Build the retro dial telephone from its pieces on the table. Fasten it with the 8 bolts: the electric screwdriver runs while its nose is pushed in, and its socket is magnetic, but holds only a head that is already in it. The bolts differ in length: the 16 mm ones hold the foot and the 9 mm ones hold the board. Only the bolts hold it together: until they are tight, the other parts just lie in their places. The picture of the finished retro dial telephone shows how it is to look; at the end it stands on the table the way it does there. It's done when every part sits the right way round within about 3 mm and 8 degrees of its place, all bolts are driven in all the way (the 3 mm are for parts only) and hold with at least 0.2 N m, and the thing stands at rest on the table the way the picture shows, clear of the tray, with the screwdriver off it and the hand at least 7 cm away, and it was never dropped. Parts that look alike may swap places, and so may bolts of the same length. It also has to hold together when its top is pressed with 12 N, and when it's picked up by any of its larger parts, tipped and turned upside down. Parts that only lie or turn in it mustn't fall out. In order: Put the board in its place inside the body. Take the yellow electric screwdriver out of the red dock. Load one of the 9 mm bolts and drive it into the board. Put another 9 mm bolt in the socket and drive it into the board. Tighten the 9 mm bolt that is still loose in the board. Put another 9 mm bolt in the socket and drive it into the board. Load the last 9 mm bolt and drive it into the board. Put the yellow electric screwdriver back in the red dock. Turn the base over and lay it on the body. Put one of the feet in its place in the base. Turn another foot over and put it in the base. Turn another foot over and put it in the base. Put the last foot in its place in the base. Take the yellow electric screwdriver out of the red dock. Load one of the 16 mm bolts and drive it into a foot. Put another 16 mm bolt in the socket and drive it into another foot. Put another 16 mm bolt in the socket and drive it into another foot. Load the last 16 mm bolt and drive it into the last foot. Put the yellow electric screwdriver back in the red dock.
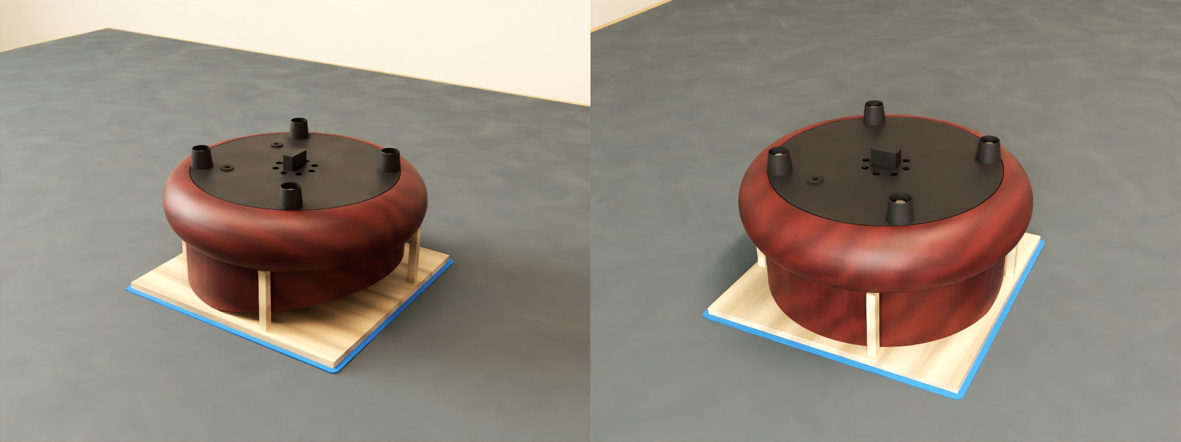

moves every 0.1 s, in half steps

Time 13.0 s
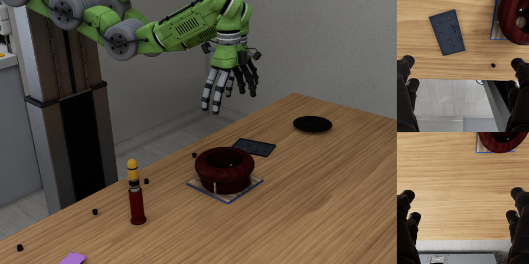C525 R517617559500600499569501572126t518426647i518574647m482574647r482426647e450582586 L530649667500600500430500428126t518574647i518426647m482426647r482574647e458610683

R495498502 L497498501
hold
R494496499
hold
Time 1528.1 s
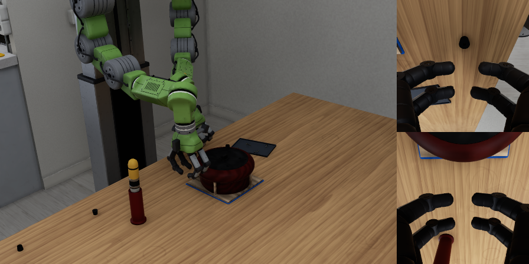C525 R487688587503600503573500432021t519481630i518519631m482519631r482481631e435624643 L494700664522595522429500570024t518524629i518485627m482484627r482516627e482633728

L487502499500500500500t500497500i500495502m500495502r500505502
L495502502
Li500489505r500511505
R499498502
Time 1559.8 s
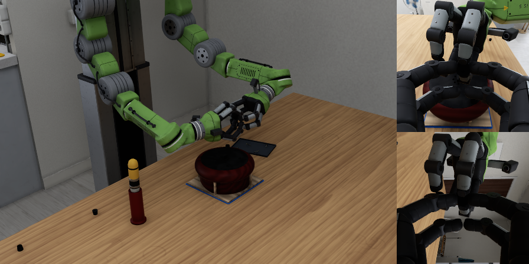C525 R529661626587501549500400501010t519487630i518513630m482508628r482492628e427641653 L525666629434531431428500569011t518513631i518486631m482490629r482510629e507634720

Rt499501500i500497499m500503501r500497501
Ri500498499
Rm500503501r500497501
hold
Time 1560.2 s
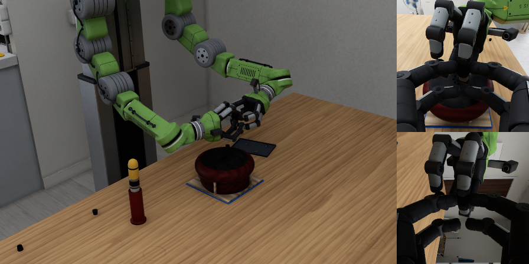C525 R529661626587501549500400501010t518487630i518513630m482511629r482489629e427641653 L525666629434531431428500569011t518513631i518486631m482490629r482509629e507634720

Rt501500500i500499500 Lm500499500r500501500
Rm500501501r500499501
Li500503499
Rt500501500i500498499
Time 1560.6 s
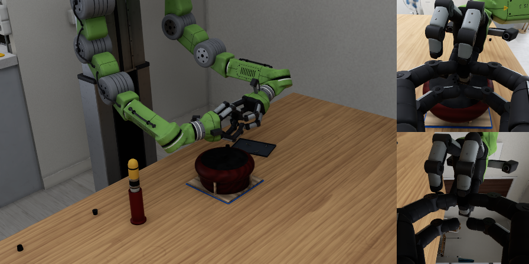C525 R529661626587501549500400501011t519487630i518514630m482512630r482487630e427641653 L525666629434531431428500569011t518513631i518487631m482490629r482510629e507634720

Ri500497499m500499500r500501500
Li500504498
Lm500501500r500499500
hold
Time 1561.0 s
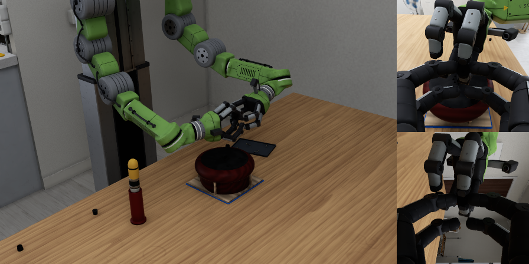C525 R529661626587501549500400501011t519487631i518513630m482511630r482488630e427641653 L525666629434531431428500569011t518513631i518486631m482490629r482510629e507634720

hold
Ri500498499m500501500r500499500
Ri500499500 Lm500499500r500501500
Li500503499
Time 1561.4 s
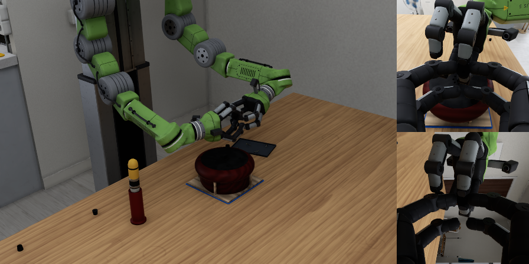C525 R529661626587501549500400501011t519486631i518513630m482512630r482487630e427641653 L525666629434531431428500569011t518513631i518487631m482490629r482510629e507634720

hold
Ri500498499
hold
Rr500501500 Li500504498m500501500r500499500
hold
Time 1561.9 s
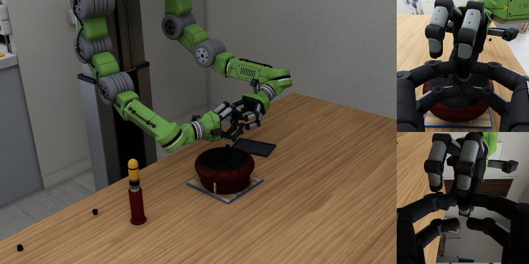C525 R529661626587501549500400501011t519487631i518513630m482512630r482487630e427641653 L525666629434531431428500569011t518513631i518486631m482489629r482510630e507634720

Rm500499500
hold
hold
Li500503499
Rm500501500r500499500 Lm500499500r500501500
Ri500499500
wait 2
Ri500498499
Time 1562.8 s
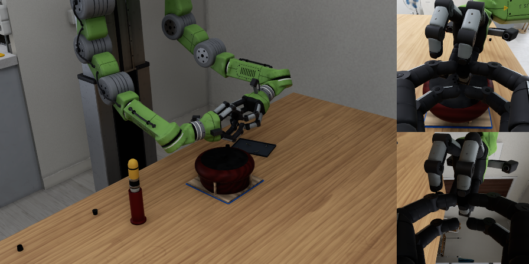C525 R529661626587501549500400501011t519487631i518513630m482512630r482487630e427641653 L525666629434531431428500569011t518513631i518486631m482489629r482510630e507634720

Rr500501500 Li500504499m500501500r500499500
Lt500497499
Rm500499500
Lt500498499i500504498
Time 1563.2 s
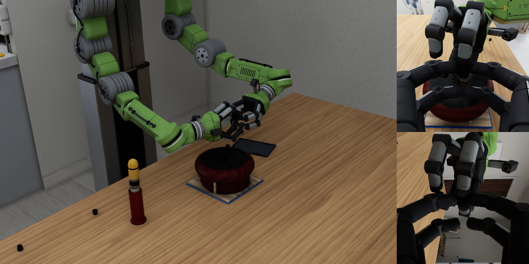C525 R529661626587501549500400501011t519487631i518513630m482512630r482488630e427641653 L525666629434531431428500569011t518513631i518486631m482490629r482510629e507634720

Lm500499500r500501500
Li500503498
Rm500501500r500499500 Lt500499499i500503499
Ri500499500 Lt500498499
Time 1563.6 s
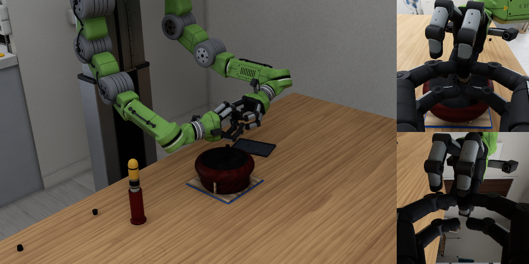C525 R529661626587501549500400501011t519487631i518513630m482512630r482488630e427641653 L525666629434531431428500569011t518513631i518486631m482489629r482510630e507634720

Li500504499m500501500r500499500
Li500505498
Ri500498499
Rm500499500r500501500
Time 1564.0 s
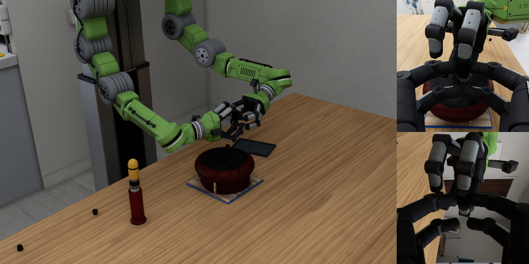C525 R529661626587501549500400501011t519487631i518513630m482512630r482487630e427641653 L525666629434531431428500569011t518513631i518487631m482490629r482510629e507634720

Li500504498
Lr500501500
Li500503499m500499500
hold
Rm500501500r500499500
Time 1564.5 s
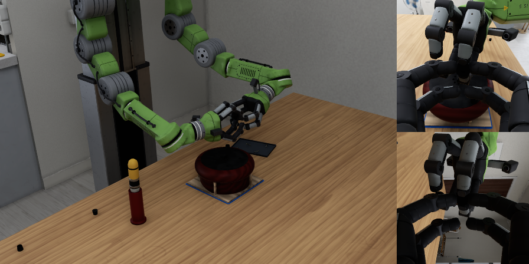C525 R529661626587501549500400501011t519487631i518513630m482512630r482488630e427641653 L525666629434531431428500569011t518513631i518486631m482490629r482510630e507634720

hold
Ri500499500 Li500504498
Lm500501500r500499500
Ri500498499
Rm500499500r500501500
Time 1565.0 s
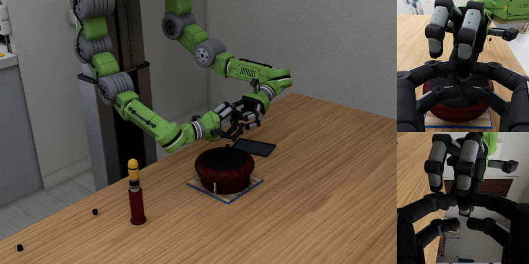C525 R529661626587501549500400501011t519487631i518513630m482512630r482487630e427641653 L525666629434531431428500569011t518513631i518487631m482490629r482510629e507634720

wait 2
Li500503499m500499500r500501500
hold
Rm500501500r500499500
Ri500499500
hold
Li500504498m500501500r500499500
Ri500498499
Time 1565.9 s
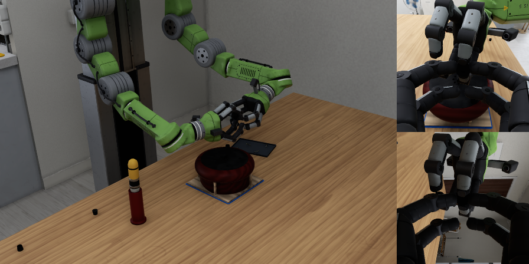C525 R529661626587501549500400501011t519487631i518513631m482512630r482487630e427641653 L525666629434531431428500569011t518513631i518486631m482490629r482510630e507634720

Rm500499500
Rr500501500
hold
Li500503499m500499500r500501500
hold
Rm500501500
Rr500499500
Ri500499500
Li500504498m500501500r500499500
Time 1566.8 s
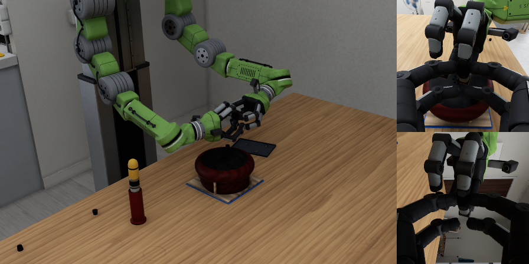C525 R529661626587501549500400501011t519487631i518513630m482512630r482488630e427641653 L525666629434531431428500569011t518513631i518486631m482489629r482510630e507634720

hold
Ri500498499
Rm500499500r500501500
hold
Li500503499m500499500
Lr500501500
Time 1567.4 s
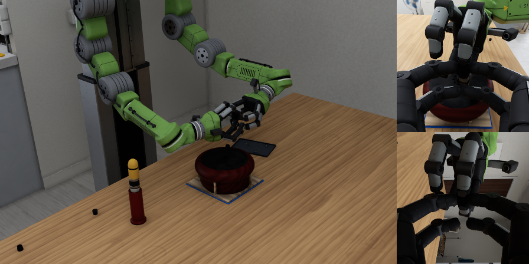C525 R529661626587501549500400501011t519487631i518513630m482512630r482488630e427641653 L525666629434531431428500569011t518513631i518486631m482490629r482510629e507634720

hold
Rm500501500r500499500
hold
Ri500499500 Lm500501500
Lr500499500
Ri500498499 Li500504499
Rm500499500r500501500 Li500503499
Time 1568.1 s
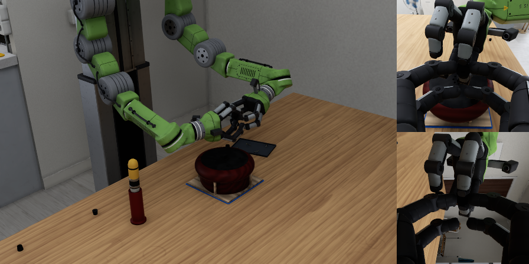C525 R529661626587501549500400501011t519487631i518513631m482512630r482487630e427641653 L525666629434531431428500569011t518513631i518486631m482490629r482510629e507634720

Lt500499500i500501500
Lt500501500i500499500m500499500r500501500
Lm500498500r500502500
Lt500502500i500498500m500497500r500503500
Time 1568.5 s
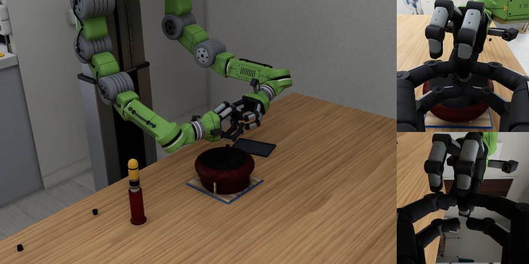C525 R529661626587501549500400501011t519487631i518513630m482511630r482488630e427641653 L525666629434531431428500569013t518514631i518485631m482490629r482510629e507634720

Rm500501500r500499500 Lt500503500i500498500m500496500r500504500
Ri500499500 Lt500505499i500495499m500493500r500507500
Lt500506500i500494500m500492501r500508501
Lt500504500i500496500r500507501
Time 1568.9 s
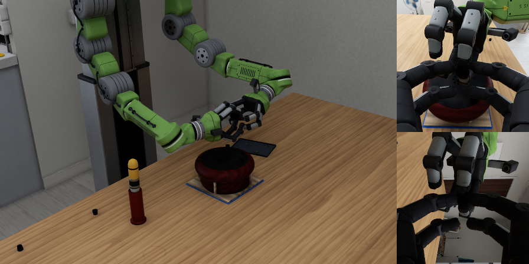C525 R530661626587501549500400501011t519486631i518513631m482512630r482487630e427641653 L525666629434531431428500569022t518519630i518481631m482483630r482517630e507634720

Li500498500m500496501
hold
Ri500498499
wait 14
L500498504
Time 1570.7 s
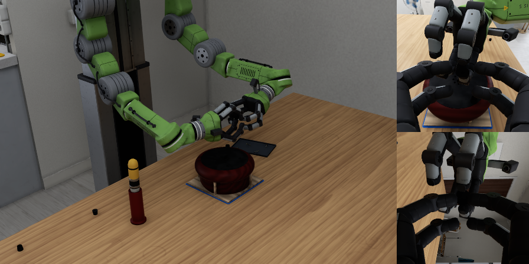C525 R530661626587501548500400501011t519487631i518513631m482512630r482487630e427641653 L525666629434531431428500569026t518521631i518479631m482480630r482521630e507634720

L506498511
R497498501 L515498520
R495498498 L524500526
R492496492497502503500 L534500537
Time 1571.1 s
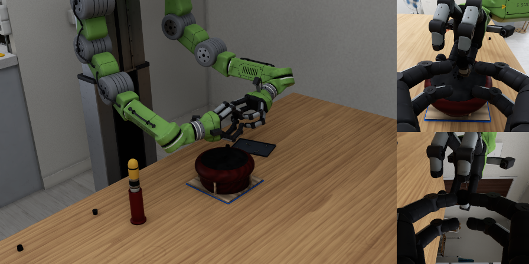C525 R529661625587501549500400501011t519487631i518513631m482512630r482487630e427641653 L529666632435531431427500569026t518521631i518479631m482480630r482521630e508634721

R492490488490504509500 L543498552
R495490487483504514500 L550498560
R498492484475506522500 L556498562
R504498480468508527500 L559498564
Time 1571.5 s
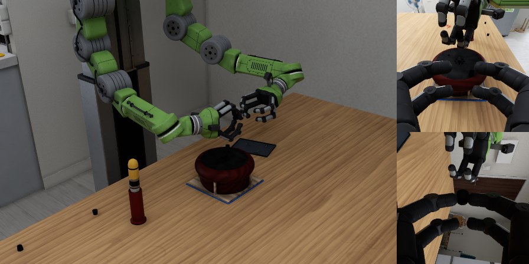C525 R528660622588516544511402514011t519487631i518513631m482512630r482487630e425639654 L540666644435531431427501569026t518521631i518479631m482480630r482521630e514632723

R510506478465508530500 L560498566
R512516479464508532500 L557498563e546486510
R513520480464506532500 L554498557
R512522483463504534500 L542498543
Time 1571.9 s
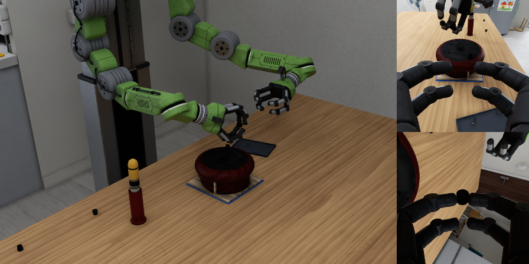C525 R531665616583547531535414538011t519487631i518513631m482512630r482487630e427637654 L553666658435530431427500569026t518521631i518479631m482480630r482521630e523628726

R510522483463504534500 L526498529
R509526484464504536500 L512498516
R511528485464502536500
R508528486466500537500
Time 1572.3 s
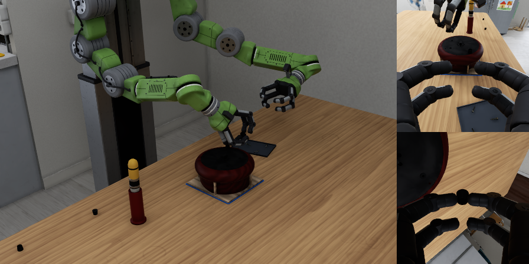C525 R533671612567573513555440557011t519487631i518513631m482512630r482487630e432634653 L557666662434530431428500569026t518521631i518479631m482480630r482521630e526626727

R507528490468500538500
R506530492468498538500
R506532492469498541500
R505528494471498540500
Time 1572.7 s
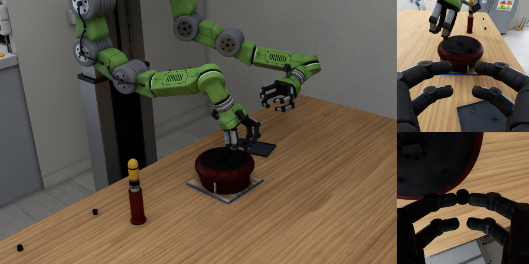C525 R535679609542591493568474569011t519487631i518513631m482512630r482487630e442631652 L557666662434531431428500569026t518521631i518479631m482480630r482521630e526626727

R504526495476498533500
R503520499481498527500
R500514500487498518500
R498508499493500510500
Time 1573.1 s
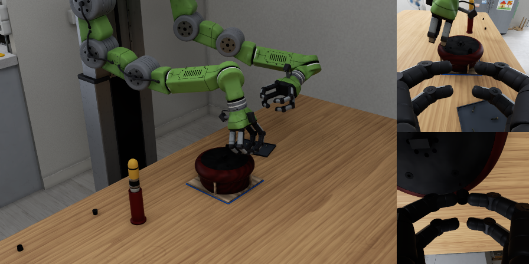C525 R535684608523595481569498572011t519487631i518513631m482512630r482487630e450628652 L557666662434531431428500569026t518521631i518479631m482480630r482521630e526626727

R498502499497500503500
hold
hold
hold
R497498501
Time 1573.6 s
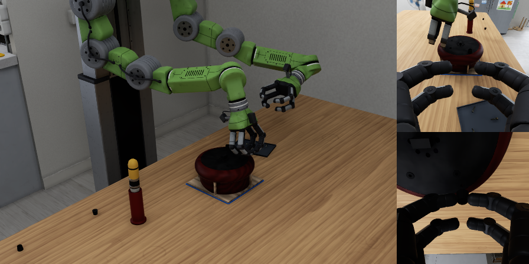C525 R535684608521595479569500572011t519487631i518513631m482512630r482487630e451628652 L557666662434531431428500569026t518521631i518479631m482480630r482521630e526626727

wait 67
R497500501
R496504498501500503500
R496510498500500504500
R496516498502500505500 L497498501
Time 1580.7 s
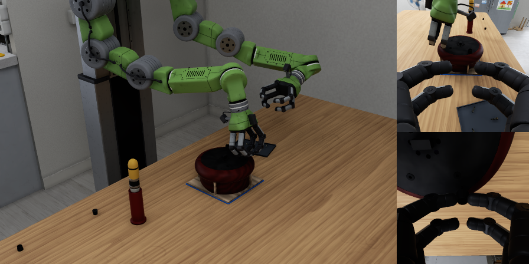C525 R535685608519596479569501572011t519487631i518513631m482512630r482487630e452628652 L557666662434531431428500569026t518521631i518479631m482480630r482521630e526626727

R498516499502500505500
R498512499
R497508501
hold
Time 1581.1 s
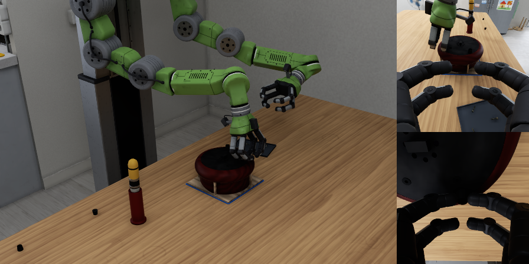C525 R535689607517597480569503572011t519487631i518513631m482512630r482487630e453627651 L557666662434531431428500569026t518521631i518479631m482480630r482521630e526626727

R497502501
hold
hold
Rm500499500r500501500
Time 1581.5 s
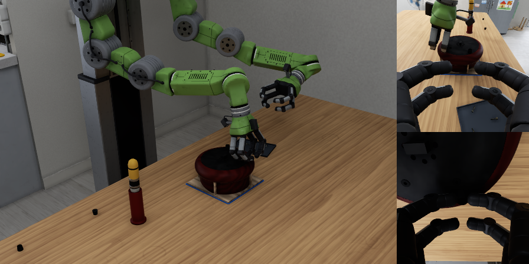C525 R535689608517597480569502572011t519487631i518513630m482512630r482487630e453628651 L557666662434531431428500569026t518521631i518479631m482480630r482521630e526626727

hold
Rt500501500i500499500m500500499r500500499
Rt500499500i500501500m500501500r500499500
Rt500498500i500503500m500503500r500497500
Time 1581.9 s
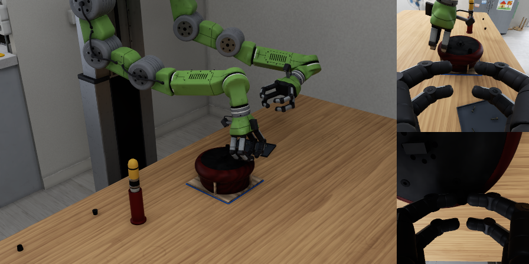C525 R535689608517597480569502572010t519487631i518513630m482512630r482487630e453628651 L557666662434531431428500569026t518521631i518479631m482480630r482521630e526626727

Rt500497500m500503500r500497500
Rt500496500i500504500m500504500r500496500
Rm500503501r500497501
hold
Rt500497500i500503500m500504501r500496501
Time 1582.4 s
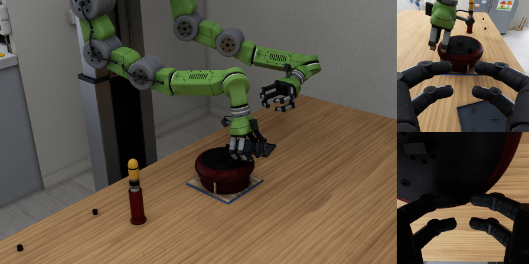C525 R535689608517597480569502572019t519482631i518517630m482516630r482483630e453628651 L557666662434531431428500569026t518521631i518479631m482480630r482521630e526626727

Ri500503500m500504500
hold
hold
hold
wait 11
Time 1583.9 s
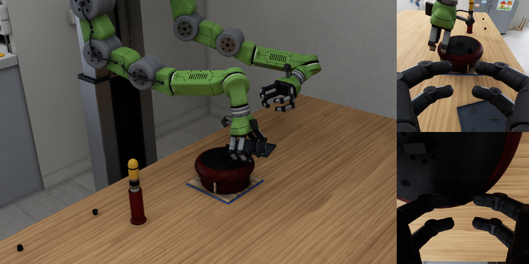C525 R535689608517597480569502572024t519480631i518520630m482520630r482480631e453628651 L557666662434531431428500569026t518521631i518479631m482480630r482521630e526626727

R498494499t500498500i500502500m500501500r500498500
R498482499
R497472501r500499500
R497470501m500501500
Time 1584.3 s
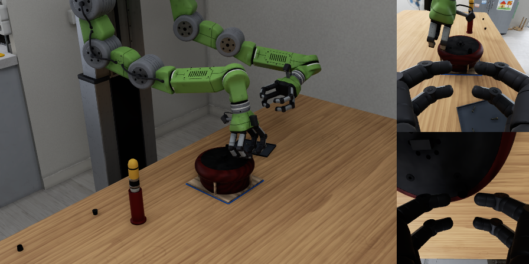C525 R535685608517597480569503572028t519478631i518522631m482521631r482478631e453627651 L557666662434531431428500569026t518521631i518479631m482480630r482521630e526626727

R497474501
R497484501
R497494501
hold
hold
